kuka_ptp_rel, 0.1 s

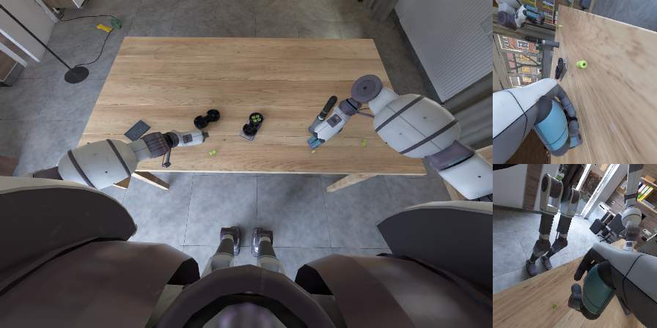R joints 38 57 -42 105 96 -89 -90, 465 -286 869, 0 0 -100, -57 82 0, 1, tips 24 43 133, 27 74 135, 9 54 93. L joints 21 64 -51 113 12 -15 -17, 544 280 778, 69 15 -71, -21 98 0, 2, tips 24 -41 133, 27 -73 136, 9 -54 81. Torso joints 550. Base. Camera 109 3 1503, 36 2 -93, 6 -100 0

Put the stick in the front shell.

L: GRIP(0.0)
